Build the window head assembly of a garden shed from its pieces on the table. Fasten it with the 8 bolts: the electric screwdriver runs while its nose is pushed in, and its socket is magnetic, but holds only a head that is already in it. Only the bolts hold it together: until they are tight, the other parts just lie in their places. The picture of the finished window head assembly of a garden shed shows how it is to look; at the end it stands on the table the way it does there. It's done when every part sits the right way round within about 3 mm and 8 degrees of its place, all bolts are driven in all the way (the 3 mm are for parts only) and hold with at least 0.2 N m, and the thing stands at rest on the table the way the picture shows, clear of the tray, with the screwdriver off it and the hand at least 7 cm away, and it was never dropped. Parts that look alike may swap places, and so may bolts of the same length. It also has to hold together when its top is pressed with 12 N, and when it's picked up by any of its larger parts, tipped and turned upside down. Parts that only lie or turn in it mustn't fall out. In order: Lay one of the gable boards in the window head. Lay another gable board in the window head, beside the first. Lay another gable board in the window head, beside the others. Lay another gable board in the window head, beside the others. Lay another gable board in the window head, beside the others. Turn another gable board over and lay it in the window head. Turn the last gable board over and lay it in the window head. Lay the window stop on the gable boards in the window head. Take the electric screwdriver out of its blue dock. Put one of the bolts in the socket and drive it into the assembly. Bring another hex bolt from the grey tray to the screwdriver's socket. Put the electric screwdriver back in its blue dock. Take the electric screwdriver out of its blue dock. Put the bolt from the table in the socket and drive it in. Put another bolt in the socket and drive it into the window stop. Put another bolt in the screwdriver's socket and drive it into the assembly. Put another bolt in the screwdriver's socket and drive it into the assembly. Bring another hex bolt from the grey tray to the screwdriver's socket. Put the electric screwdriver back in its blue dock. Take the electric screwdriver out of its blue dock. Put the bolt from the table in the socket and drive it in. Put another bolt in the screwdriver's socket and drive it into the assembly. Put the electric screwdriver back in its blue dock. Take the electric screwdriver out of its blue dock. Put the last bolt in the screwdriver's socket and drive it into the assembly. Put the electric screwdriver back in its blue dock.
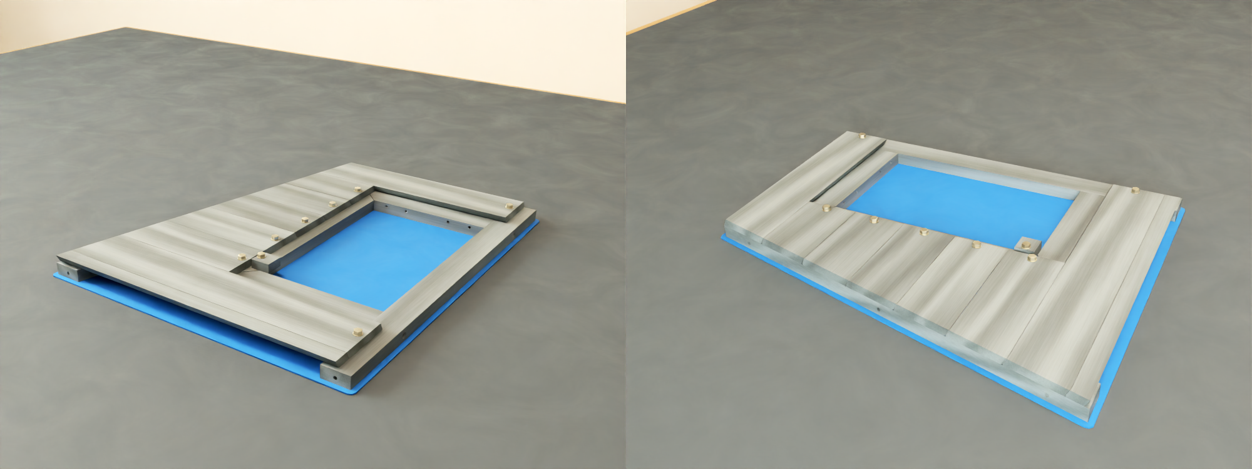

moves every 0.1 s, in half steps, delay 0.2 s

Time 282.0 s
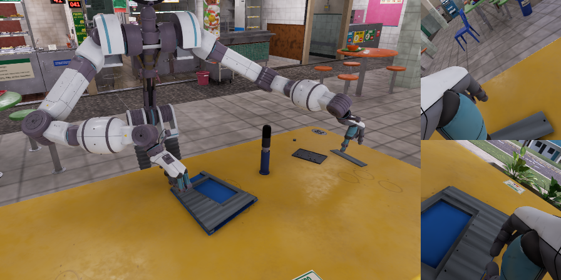C524 R468659489510599508570498429002t524542633i527575635m509554593e330604524 L671655569502600501414502449081t522511653i522372653m509446593e578589648

hold
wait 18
R500498500 L500498500t500493502i500502501
R500494500 L500494500t500490502i499505502
R500488500 L500490500t500487501i499508501
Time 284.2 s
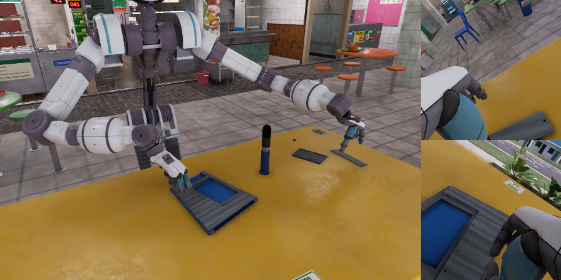C524 R468658489510599508570498429002t524542633i527575635m509554593e330604524 L671654569502600501414502449084t521513652i522371653m509446593e578589648

R500474500 L500484500496502498500t500488500i500510501
R492458498e492478485 L496486503492506498500t500491499i500510500
R470442488499500502500 L490508506482512496500t500491500i500507499
R446438479497500505500 L484532506476514495500t500491500i500507499
